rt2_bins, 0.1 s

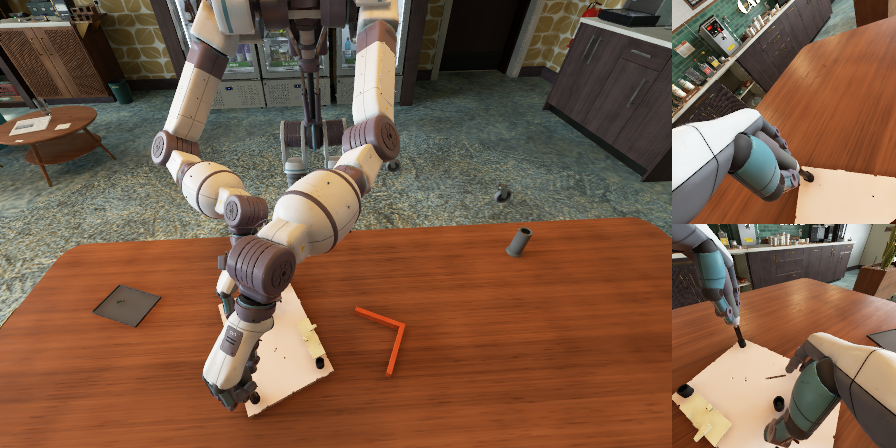R 691 -150 809, 32 41 -86, 63 -77 -13, 61, tips 22 2 153, 22 113 155, 9 54 92. L 885 -129 883, 0 8 -100, -86 50 4, 14, tips 31 -38 153, 32 -82 154, 8 -65 150. Base. Camera 1112 37 1487, -73 3 -68, 5 100 -2

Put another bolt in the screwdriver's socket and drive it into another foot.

0 128 128 128 128 128 128 125 128 128 128 128 128 128 128 128 128 128 128 128 128 128 128 255 128 128 128 128 128 128 128 128 128 128 128 128
